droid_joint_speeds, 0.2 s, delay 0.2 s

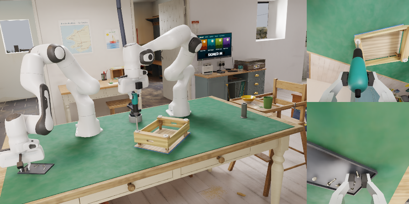R joints -56 31 6 131 -10 19 -37, 405 -746 16, 0 0 -100, -6 -100 0, 13. L joints -7 34 73 102 -35 70 -81, 432 -137 307, 0 0 -100, -40 92 0, 35. Camera 1746 -580 650, -89 37 -27, 40 91 -6

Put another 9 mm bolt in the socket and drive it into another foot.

[0.00, 0.00, 0.00, 0.00, 0.00, 0.00, 0.00, 0.84, -0.02, -0.04, 0.03, -0.05, 0.05, 0.07, -0.03, 0.69]
